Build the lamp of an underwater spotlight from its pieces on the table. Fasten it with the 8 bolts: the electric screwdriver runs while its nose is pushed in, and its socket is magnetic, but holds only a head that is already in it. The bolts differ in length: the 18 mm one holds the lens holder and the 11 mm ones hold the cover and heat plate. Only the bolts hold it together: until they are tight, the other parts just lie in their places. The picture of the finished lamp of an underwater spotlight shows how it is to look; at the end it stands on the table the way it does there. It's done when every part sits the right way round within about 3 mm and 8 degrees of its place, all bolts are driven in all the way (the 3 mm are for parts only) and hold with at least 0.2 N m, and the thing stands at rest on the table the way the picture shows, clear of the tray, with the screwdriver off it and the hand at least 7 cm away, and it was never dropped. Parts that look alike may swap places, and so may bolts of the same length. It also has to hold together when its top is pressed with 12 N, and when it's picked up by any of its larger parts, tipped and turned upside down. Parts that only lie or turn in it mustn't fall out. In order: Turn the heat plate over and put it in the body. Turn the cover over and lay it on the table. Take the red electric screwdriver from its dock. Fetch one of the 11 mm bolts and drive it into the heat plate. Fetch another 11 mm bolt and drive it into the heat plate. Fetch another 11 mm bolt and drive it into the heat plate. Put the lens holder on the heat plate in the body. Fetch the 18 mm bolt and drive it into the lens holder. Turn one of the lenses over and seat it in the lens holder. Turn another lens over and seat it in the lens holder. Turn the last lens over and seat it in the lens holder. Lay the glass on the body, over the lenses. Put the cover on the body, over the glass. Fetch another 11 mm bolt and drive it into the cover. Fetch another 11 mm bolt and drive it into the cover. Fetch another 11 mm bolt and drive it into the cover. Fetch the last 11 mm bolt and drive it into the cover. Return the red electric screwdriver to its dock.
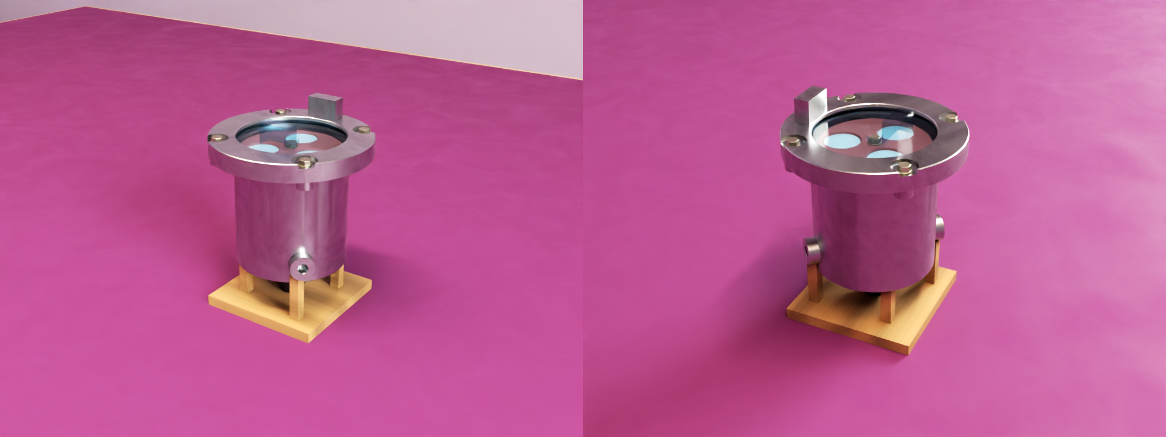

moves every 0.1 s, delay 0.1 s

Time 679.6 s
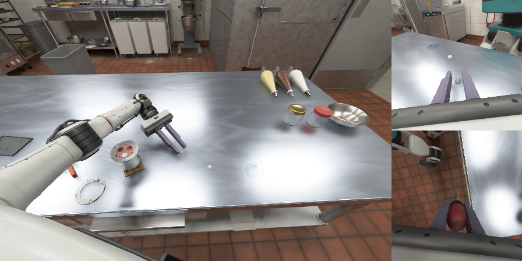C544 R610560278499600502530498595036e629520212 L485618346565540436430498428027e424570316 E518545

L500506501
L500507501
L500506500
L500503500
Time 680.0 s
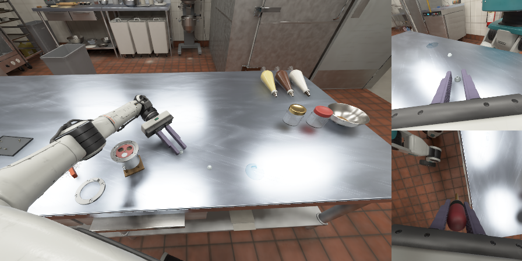C544 R610560278499600502530498595036e629520212 L485620346565540436430498428027e426570317 E518545

L500501500500499500500
hold
L500501500500500500497
L500501500500500500496
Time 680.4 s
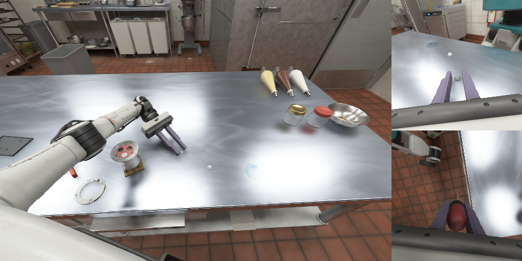C544 R610560278499600502530498595036e629520212 L485621346566540436431499428027e426571316 E518545

L500501500500500500508
hold
L501501500500500500497
L500501500
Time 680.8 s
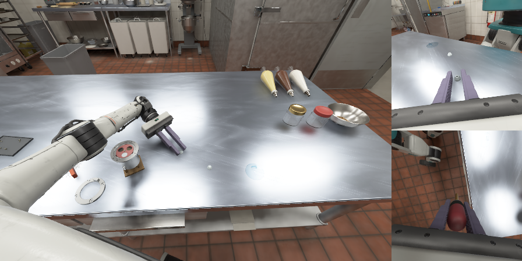C544 R610560278499600502530498595036e629520212 L485621346566540436431499428025e427571317 E518545

hold
hold
L500501500500500500497
hold
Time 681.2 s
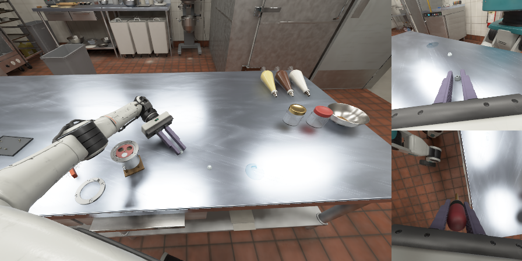C544 R610560278499600502530498595036e629520212 L485621346566540436431498428021e427570317 E518545

L500501500500500500497
hold
hold
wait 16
L500496500501500501500
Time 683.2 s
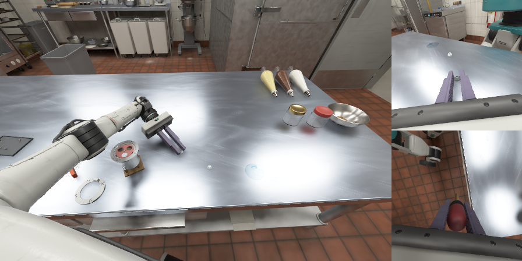C544 R610560278499600502530498595036e629520212 L485621346566539436431498428017e427570317 E518545

L500489500
L499486499504500504500
L498488497509500508500
L496493495514500513500
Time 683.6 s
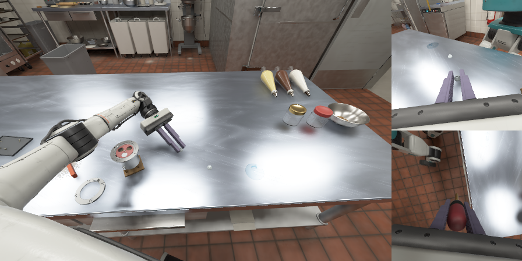C544 R610560278499600502530498595036e629520212 L485617345564546438431499428017e421570316 E518545

L494499494518501518500
L493503494521501520500
L493504495521501520500
L492504496521502521500e485482500
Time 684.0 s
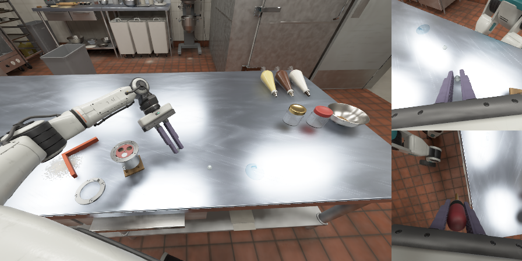C544 R610560278499600502530498595036e629520212 L482617343546577456431500428017e405566312 E518545

L491503497521502521500
L491502496520502521500
L491502495520502521500
L491503495520502522500
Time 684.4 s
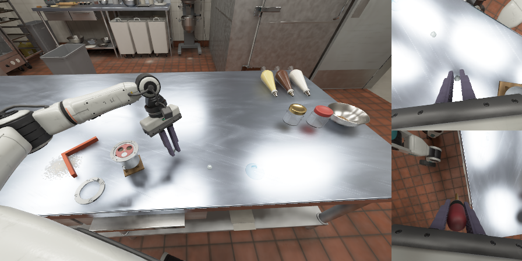C544 R610560278499600502530498595036e629520212 L478618342516597484429501430017e401558312 E518545

L491502495520502522500
L492503496518501519500
L493505497514501515500
L495506498508501510500
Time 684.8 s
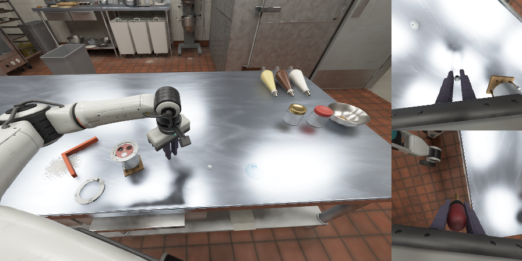C544 R610560278499600502530498595036e629520212 L474619340486598513427499431017e407557316 E518545

L499507499503500504500
L499507500
L499506500
hold
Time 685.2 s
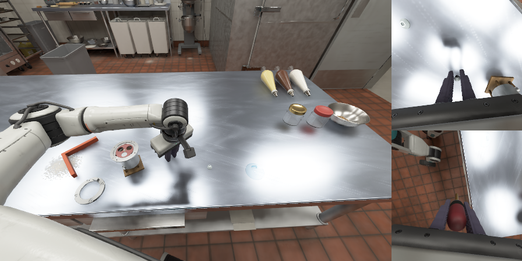C544 R610560278499600502530498595036e629520212 L474622340480596518427498431017e411558317 E518545

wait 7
L500500500500500500507
hold
hold
hold
hold
hold
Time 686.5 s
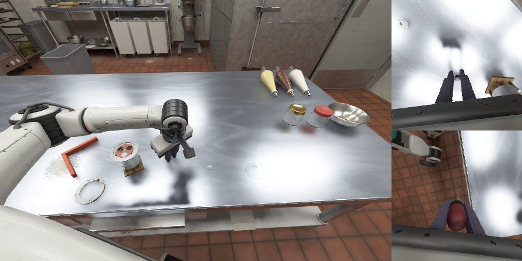C544 R610560278499600502530498595036e629520212 L474622340480596518427498431019e410558317 E518545

hold
hold
hold
hold
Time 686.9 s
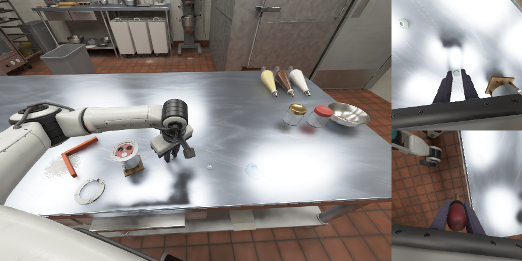C544 R610560278499600502530498595036e629520212 L474622340480596518427498431024e411558317 E518545

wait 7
L500498499
L500495499
L500492500
L500492500
L500495500
